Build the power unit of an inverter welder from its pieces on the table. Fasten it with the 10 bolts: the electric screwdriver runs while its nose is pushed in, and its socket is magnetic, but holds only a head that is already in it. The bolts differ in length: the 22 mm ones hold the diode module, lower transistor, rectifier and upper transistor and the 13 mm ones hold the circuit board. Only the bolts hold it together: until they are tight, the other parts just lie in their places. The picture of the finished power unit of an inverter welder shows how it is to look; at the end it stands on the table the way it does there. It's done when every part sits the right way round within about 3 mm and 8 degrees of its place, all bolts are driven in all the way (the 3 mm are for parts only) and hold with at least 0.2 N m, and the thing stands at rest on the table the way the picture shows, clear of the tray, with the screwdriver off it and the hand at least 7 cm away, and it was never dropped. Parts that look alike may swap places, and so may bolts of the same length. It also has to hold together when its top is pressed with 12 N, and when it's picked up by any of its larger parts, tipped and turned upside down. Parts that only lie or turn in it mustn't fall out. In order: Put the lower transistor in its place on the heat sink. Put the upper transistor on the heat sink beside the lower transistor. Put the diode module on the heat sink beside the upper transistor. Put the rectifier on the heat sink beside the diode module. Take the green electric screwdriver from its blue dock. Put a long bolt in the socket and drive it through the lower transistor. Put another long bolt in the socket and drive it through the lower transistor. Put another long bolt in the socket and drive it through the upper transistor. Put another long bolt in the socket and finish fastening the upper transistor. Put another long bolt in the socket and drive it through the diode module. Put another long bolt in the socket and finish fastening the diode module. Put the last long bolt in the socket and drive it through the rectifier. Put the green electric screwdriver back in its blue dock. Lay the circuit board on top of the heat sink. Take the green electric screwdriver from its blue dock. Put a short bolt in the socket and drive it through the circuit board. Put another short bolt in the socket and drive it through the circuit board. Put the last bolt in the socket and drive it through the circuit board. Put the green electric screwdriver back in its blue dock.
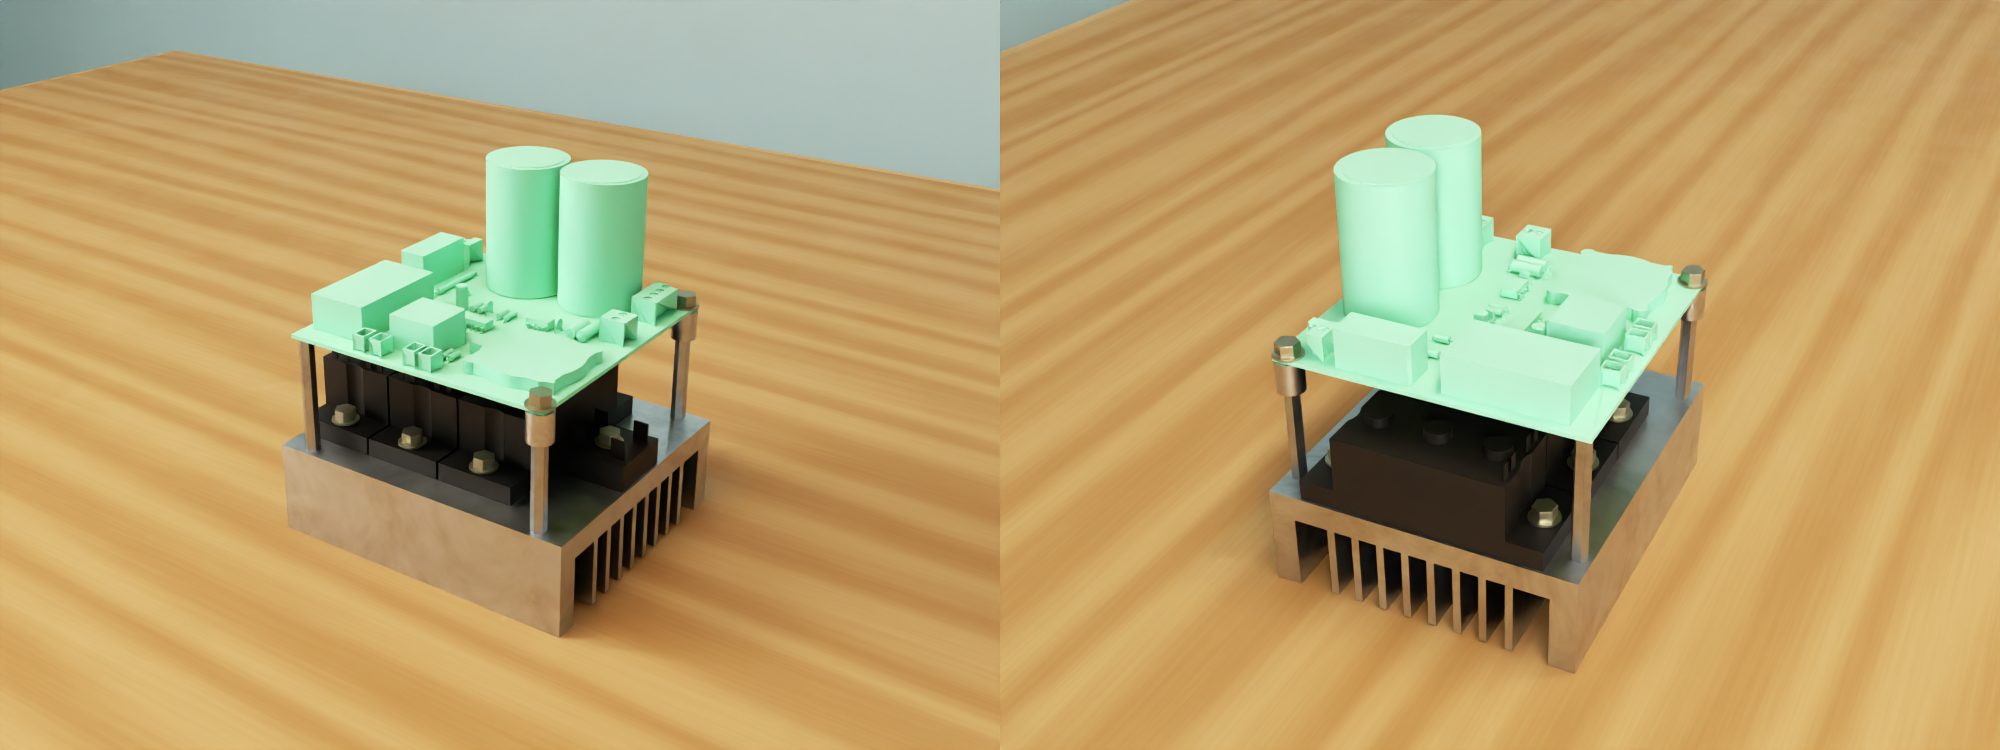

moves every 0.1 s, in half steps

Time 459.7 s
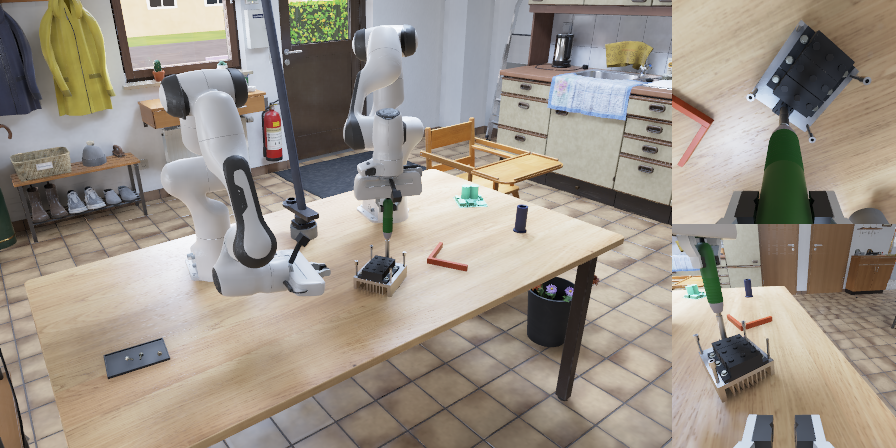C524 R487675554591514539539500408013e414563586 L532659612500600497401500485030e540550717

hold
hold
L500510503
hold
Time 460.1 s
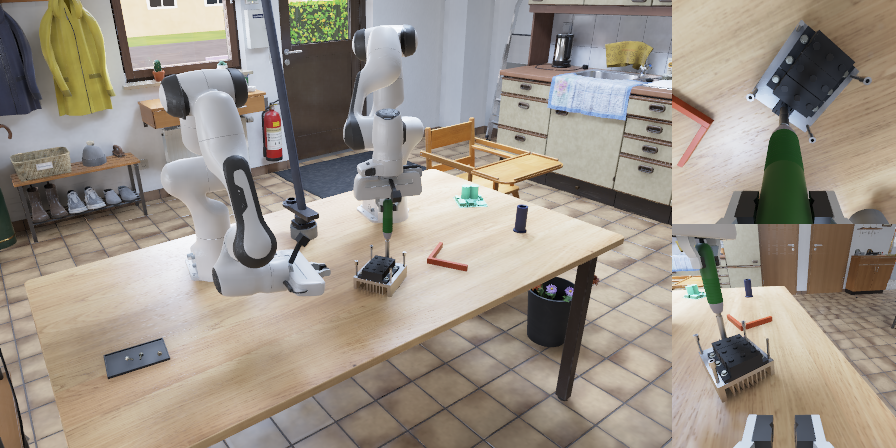C524 R487675554591514539539500408013e414563586 L532660612500600497401500485030e540550717

hold
hold
hold
hold
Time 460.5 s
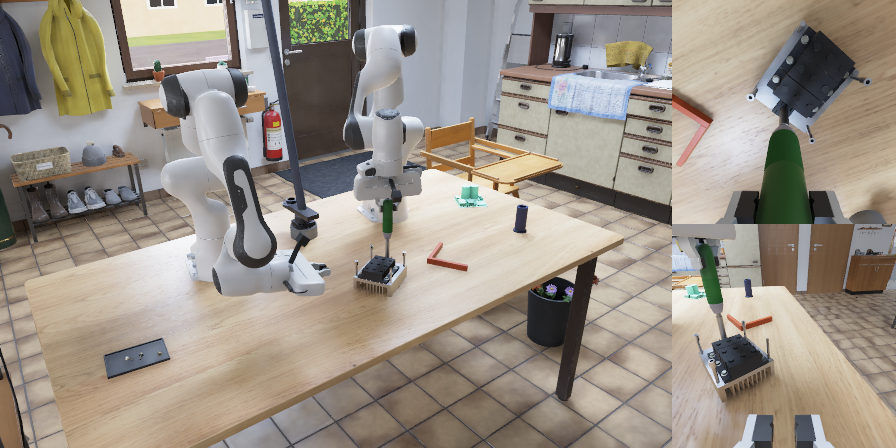C524 R487675554591514539539500408013e414563586 L532660612500600496401500484030e540550717

hold
hold
hold
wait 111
L500502503
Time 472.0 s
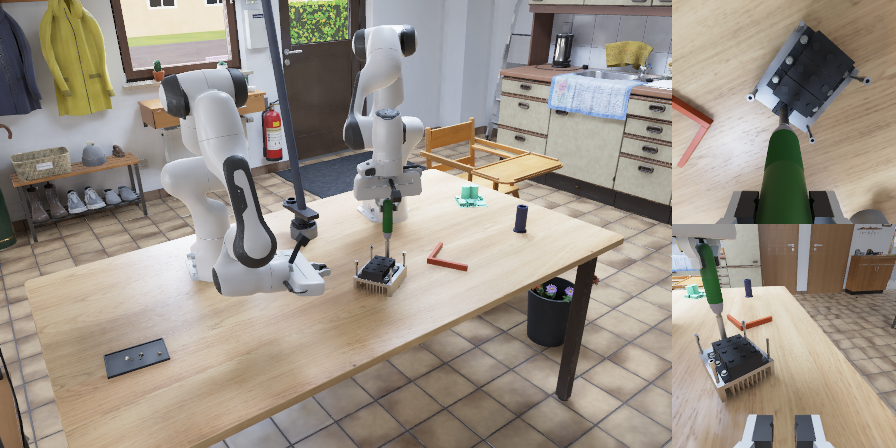C524 R487675554591514539539500408013e414563586 L532659612500600496401500485030e540550717

L501494502
L500482503
L500470503
L504448502502496499500
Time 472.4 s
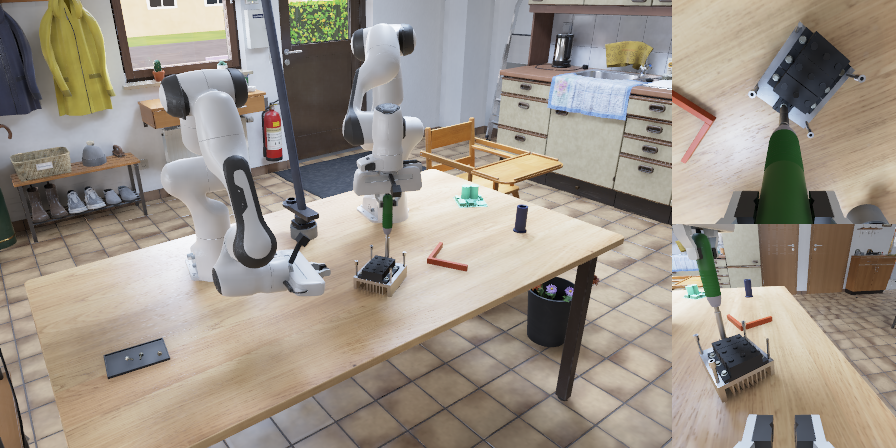C524 R487675554591514539539500408013e414563586 L532655613500600496401500485030e539550720

L517436502500490500500
L545434507500484500500
L573442511500480500500
L591452515501476502500
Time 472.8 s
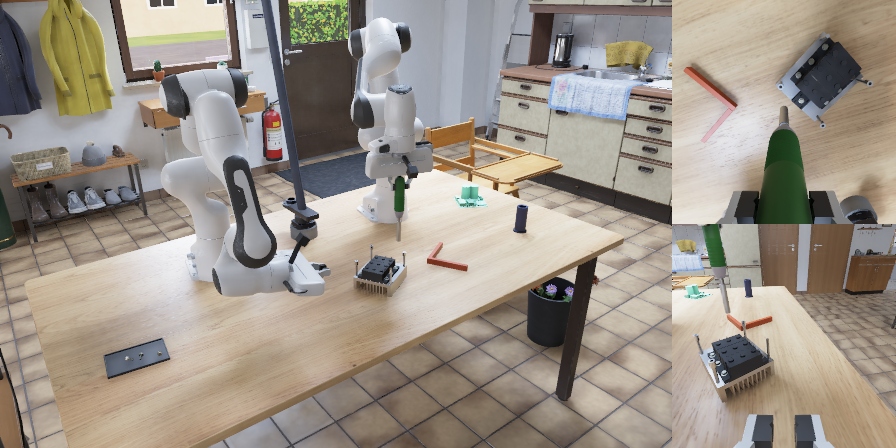C524 R487675554591514539539500408013e414563586 L544642615501600496404500473030e536550728

L595460521501476502500
L596466526502478499500
L597470530502478499500
L599474533502478499500
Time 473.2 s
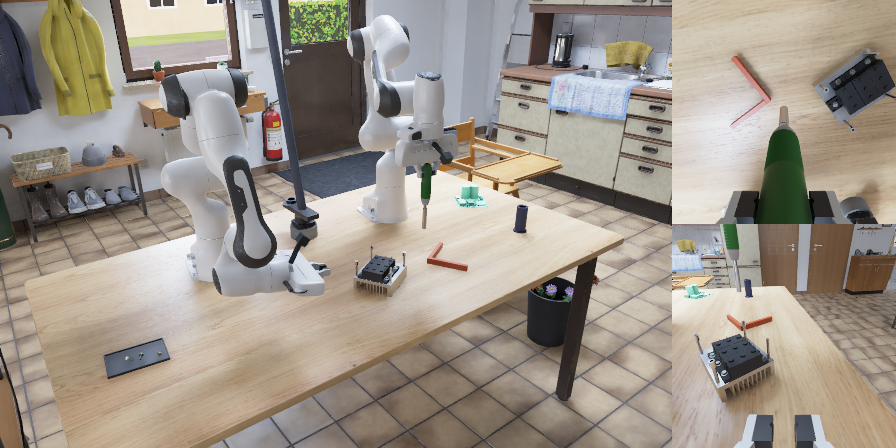C524 R487675554591514539539500408013e414563586 L562636620501600497409499459030e536550733

L601480535500480500500
L599484536500480500500
L597488537500480500500
L596488539502480499500
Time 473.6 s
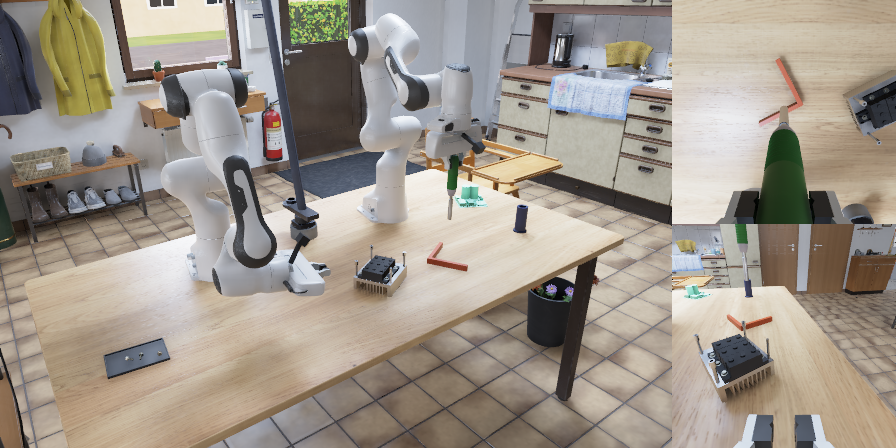C524 R487675554591514539539500408013e414563586 L583632628501600497416499445030e536550735

L597488543502480499500
L596488546500480497500
L596490549499480498500
L594494550500480500500
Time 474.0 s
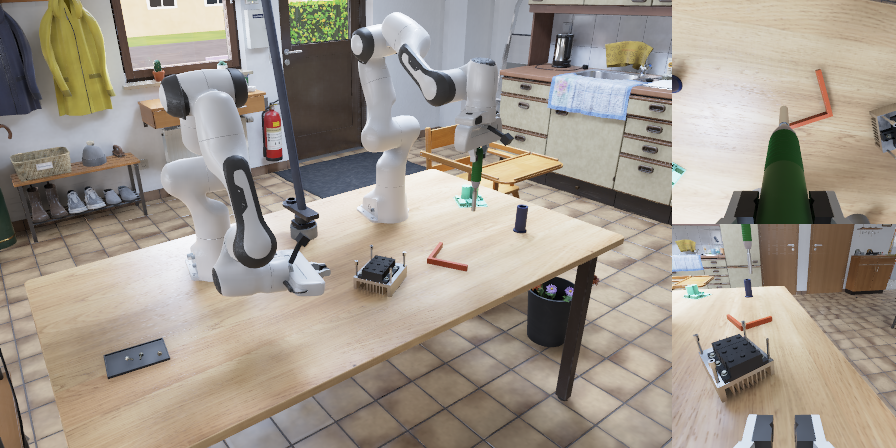C524 R487675554591514539539500408013e414563586 L607630639502600497427499432030e537550735

L595498554500480500500
L592500557502480499500
L590498561502480499500
L585500564500480500500
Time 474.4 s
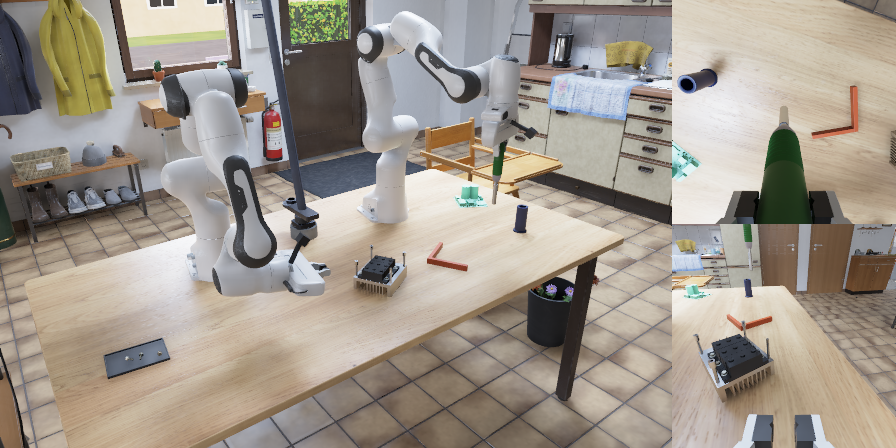C524 R487675554591514539539500408013e414563586 L627630652502600498438499422030e540550733

L583502565500480500500
L584506567502478499500
L583508568502478499500
L580512570499478498500
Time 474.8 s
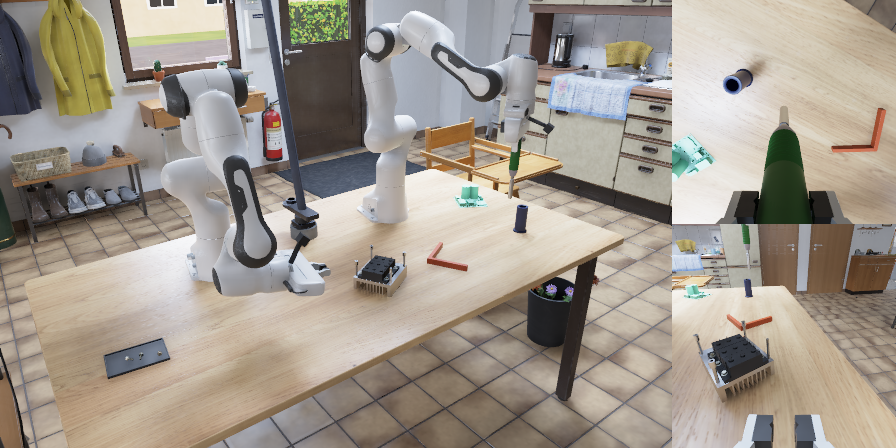C524 R487675554591514539539500408013e414563586 L642631665502600498449500414030e545549730

L574516570499478498500
L568524569500478500500
L563532565502478499500
L546540548502480499500
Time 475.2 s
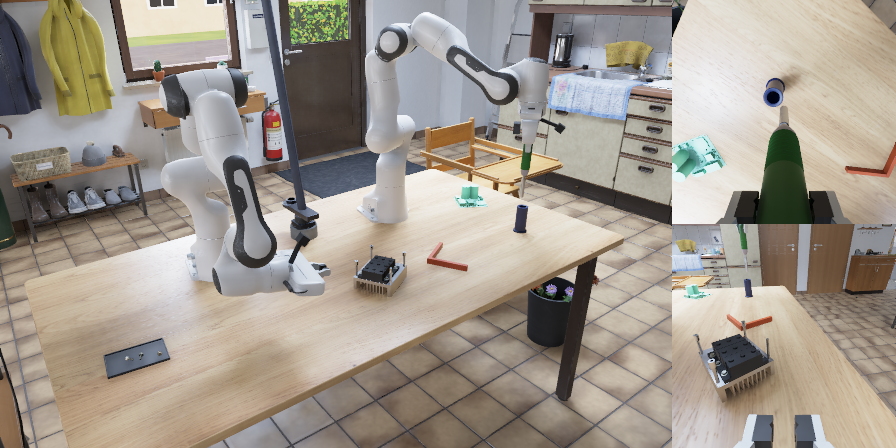C524 R487675554591514539539500408013e414563586 L659638681502600499466499406030e552549727

L526542528500484497500
L510534510
L501524502500498500500
L499510498
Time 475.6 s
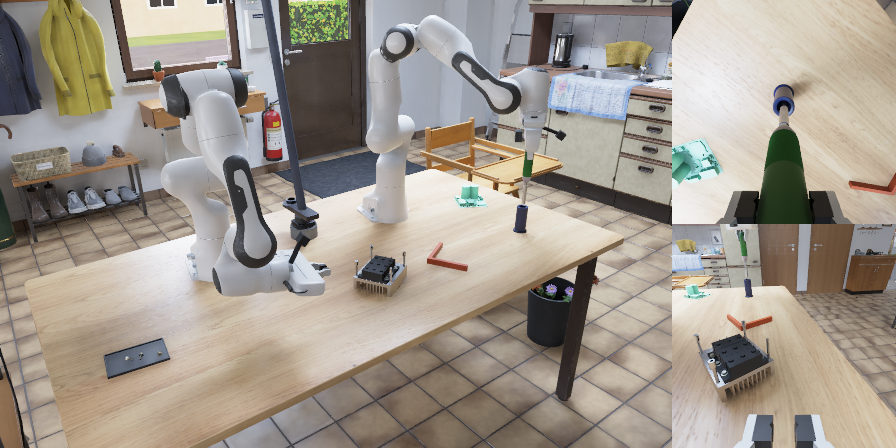C524 R487675554591514539539500408013e414563586 L661645684503600499472500404030e556550725

hold
hold
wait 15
L500502500
L498510501
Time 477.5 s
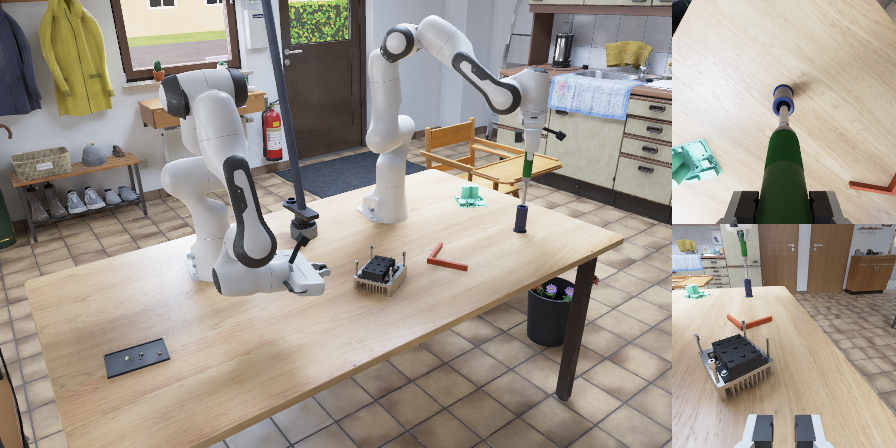C524 R487675554591514539539500408013e414563586 L661645684503600499471500404030e556550725

L498518501
L500522500
L500526500
L500532500
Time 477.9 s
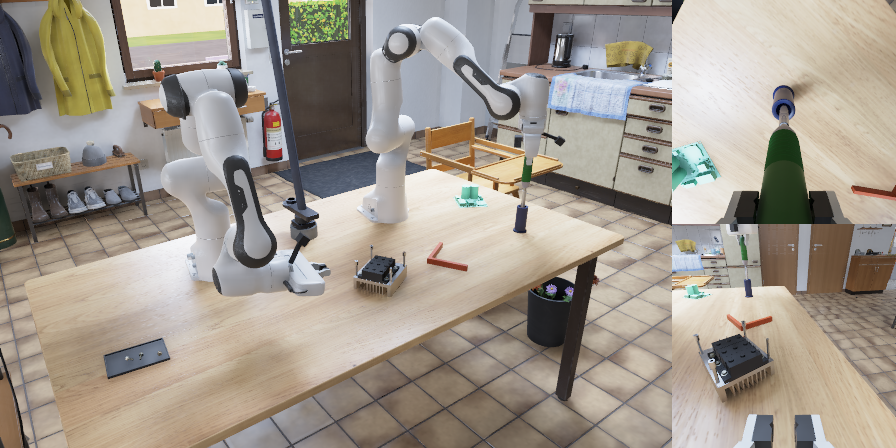C524 R487675554591514539539500408013e414563586 L661650684503600499471500404030e558550724

L500538500
L500544500
L500544500
L500540500
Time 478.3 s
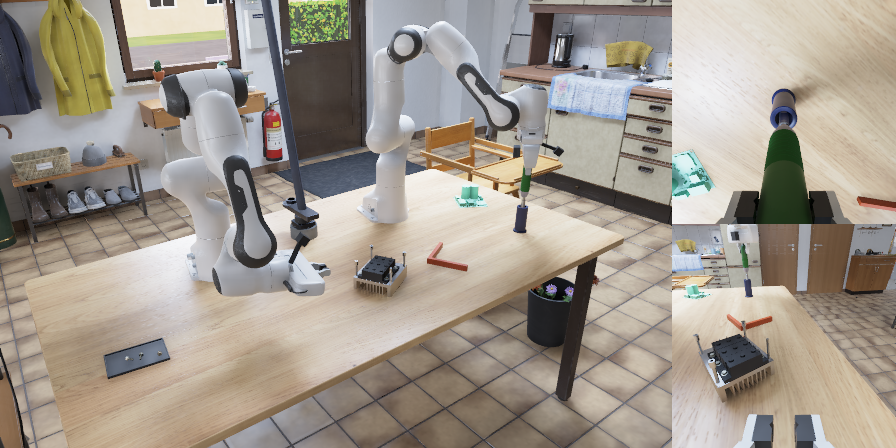C524 R487675554591514539539500408013e414563586 L661659684503600499471500404030e563551721

L500530500
L498524501
L498518501
L498518501
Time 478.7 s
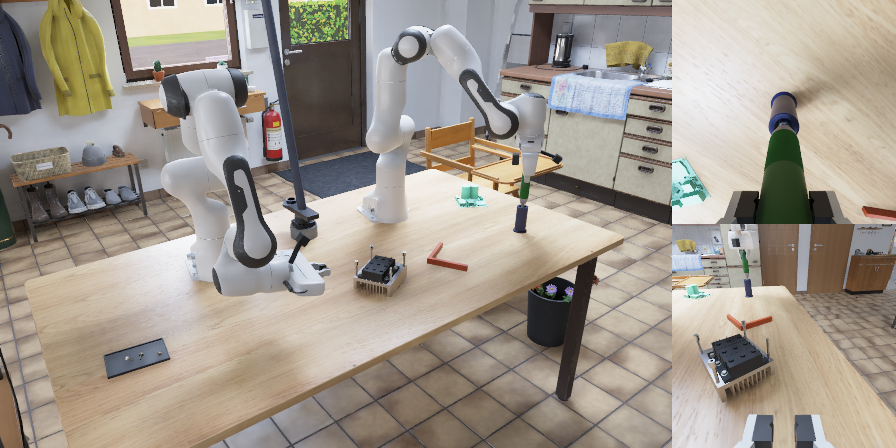C524 R487675554591514539539500408013e414563586 L661665684503600499471500404030e566552719

L501516502
L500512500
L500508500
L500506500
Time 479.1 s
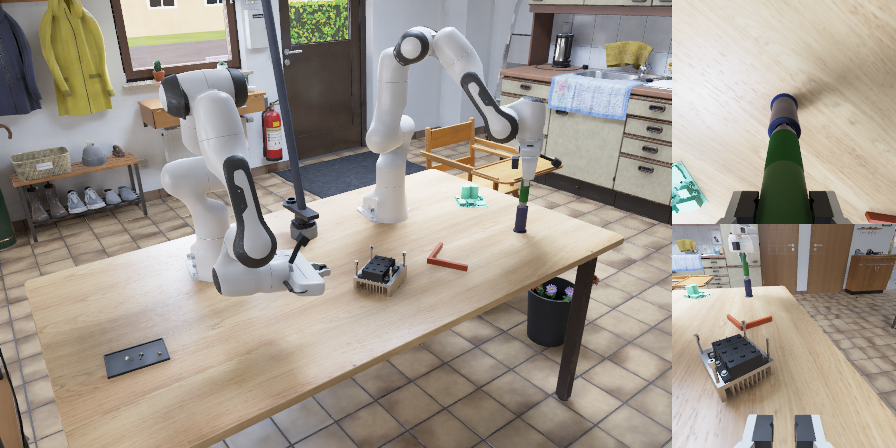C524 R487675554591514539539500408013e414563586 L661669684503600499471500404030e567552718

L500504500
L500502500
L500502500
hold
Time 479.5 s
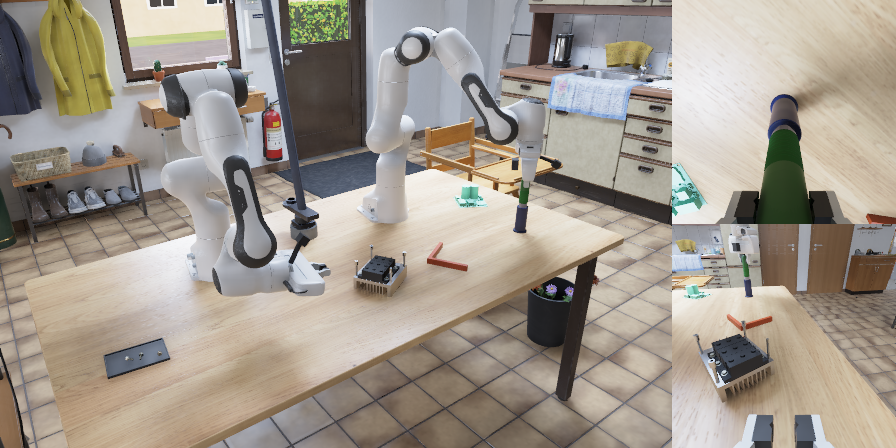C524 R487675554591514539539500408013e414563586 L661670684503600499471500404030e568552718

hold
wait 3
L500498500502500499504
hold
L500500500500500500514
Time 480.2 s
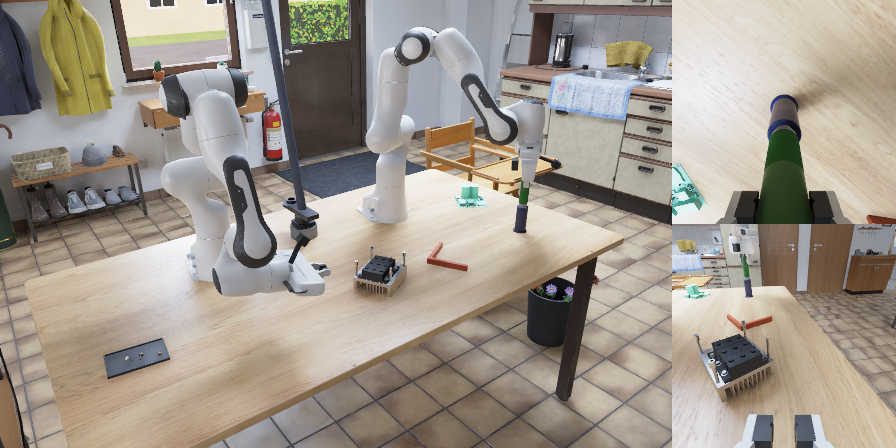C524 R487675554591514539539500408013e414563586 L661670684503600499471500404030e568552718

hold
L498500501500500500487
hold
L500500500
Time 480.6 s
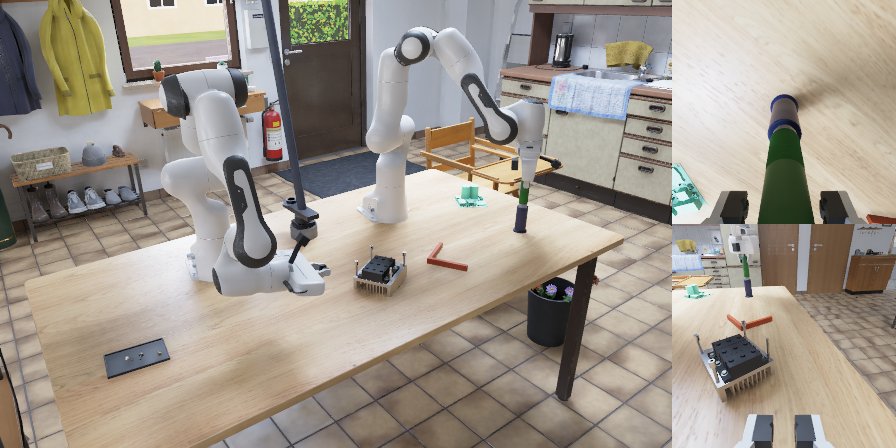C524 R487675554591514539539500408013e414563586 L661670684503600499471500404039e568552718

hold
L500502500500500500508
hold
hold
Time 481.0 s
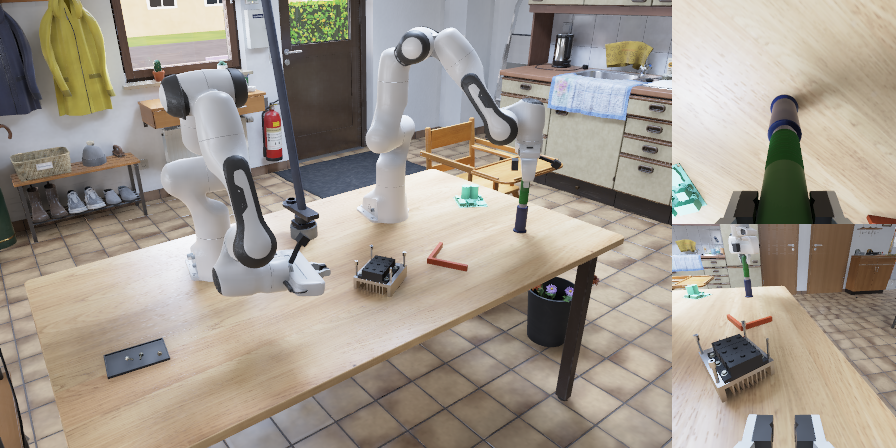C524 R487675554591514539539500408013e414563586 L661670684503600499471500404033e568552718

hold
hold
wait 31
L500498500
R490500497501500502500 L500490500
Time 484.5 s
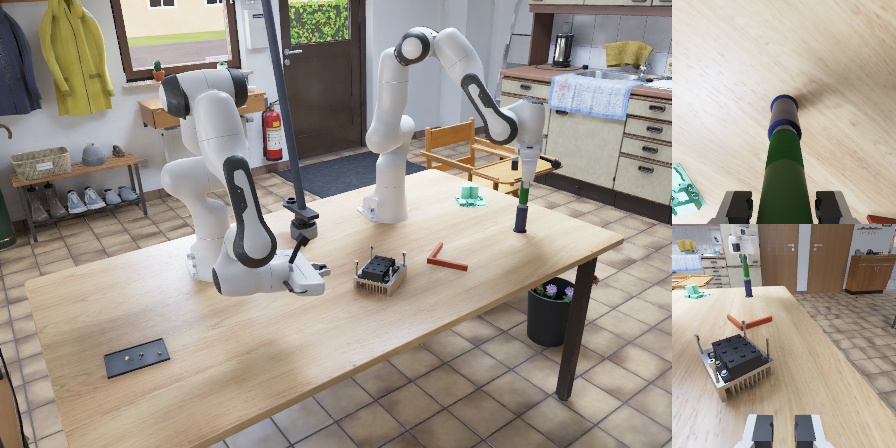C524 R487675554591514539539500408013e414563586 L661670684503600499472500404039e568552718

R476500495502500503500 L500476500
R453500487506502511500 L498462501
R433500480508502517503 L498450501
R413500473511504524500 L498442501
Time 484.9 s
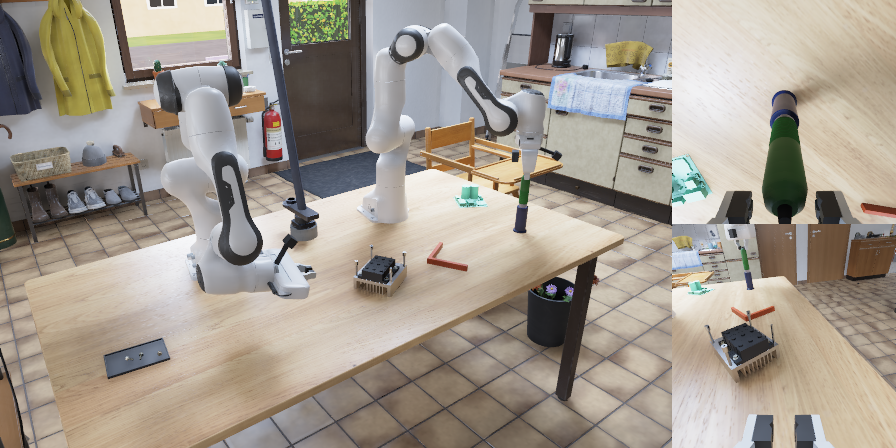C524 R475675551590521538537509408015e411561587 L661661684504600499471500404039e563551721

R400502469513506530500 L498440504500498500503
R395500469515508534496 L491442524501492502500
R397502472517508537500 L480446550500486503505
R399504471517510540500 L469462575500482503500
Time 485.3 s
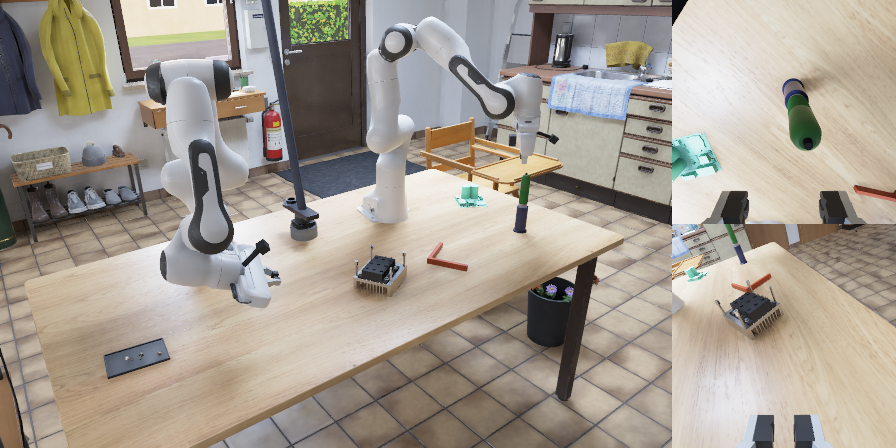C524 R453676545585539536526528408012e404557593 L658648692503600498479499402044e554549727

R399506468517514542500 L463482592500482503500
R397508469515516544500 L461500601501482502500
R396512470515518544500 L463508602501482502503e448504524
R393514467516522545500 L465516601501482502500
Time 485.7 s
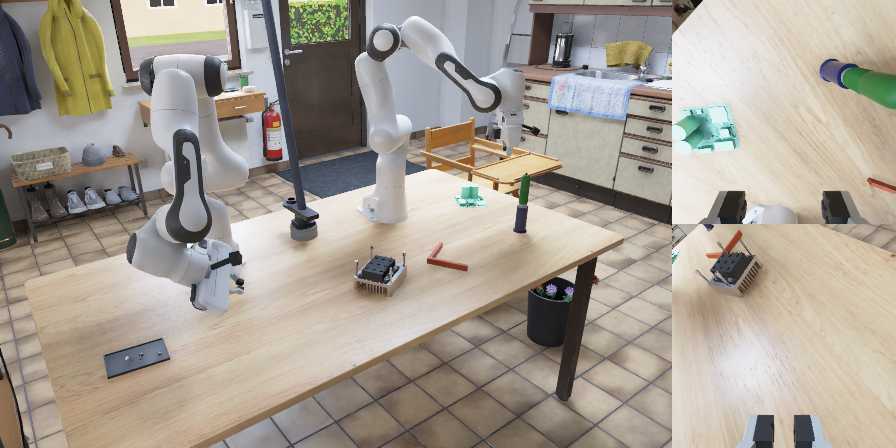C524 R430678538574560531502544410012e399554598 L649649713502600499492499400047e542550735

R395516466515524546503 L464522599501482502500
R396518467513528548500 L463532597501482502500
R396518467511530549500 L463538597501484502503
R396520467510534550495 L464546596501484502500
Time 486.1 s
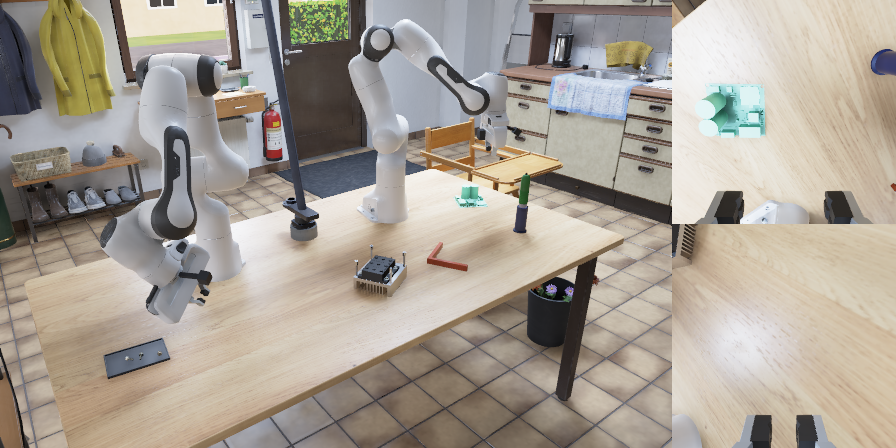C524 R407681531556580524466548419015e396554600 L641656734502600499505499400050e534551738

R397524469507538550500 L465552593501484502500
R399532471505542551500 L467558589501484502500
R400538469501544552500 L469560585501484502500
R411552474497544550500 L471568579501484502500
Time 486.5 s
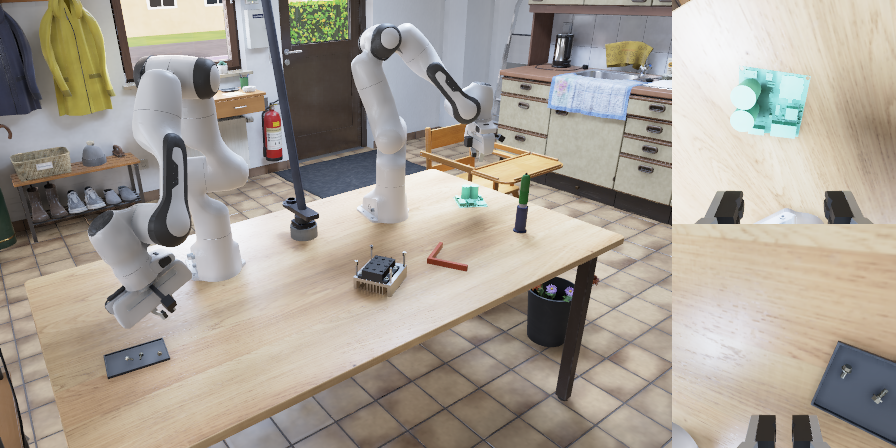C524 R385688524529595512428530438010e395555598 L634668753500600499517499401050e537551738

R426564480495544546500 L475576573503486500504
R453568487493534535500 L478586558503486500500
R479564495495520521500e528530444 L483590540500488500500
R497550500497508510500 L489582523500492500500
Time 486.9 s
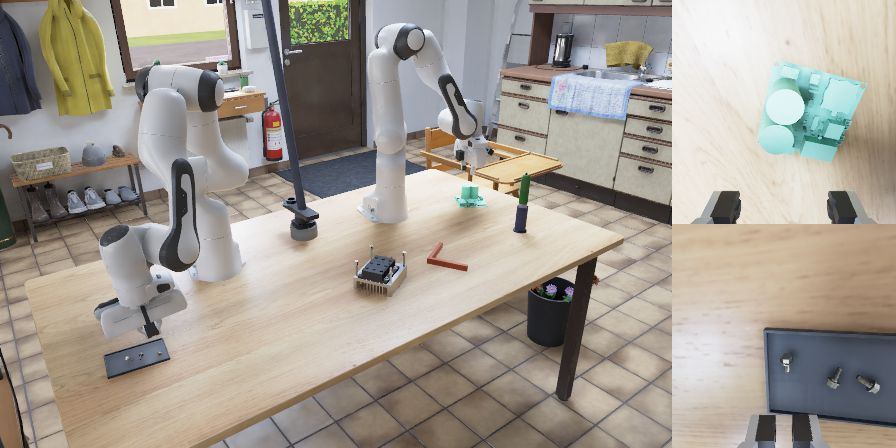C524 R377702522511599506411512455010e399560586 L630686764499600498526499404054e554550738

R503532500e521518472 L498570511502496499497
R502516499 L504552505
L502534503
L501516502
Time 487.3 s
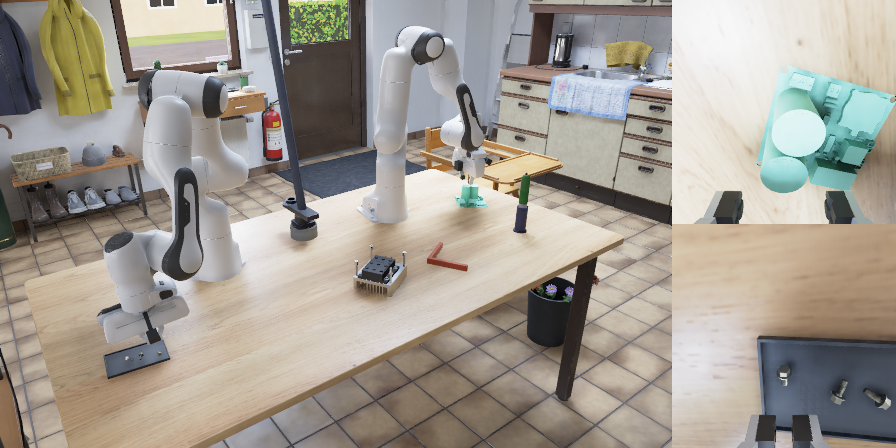C524 R377705522510599505411511455010e402563582 L630695766500600499527499404051e571553733

L500506500503500500500
hold
hold
hold
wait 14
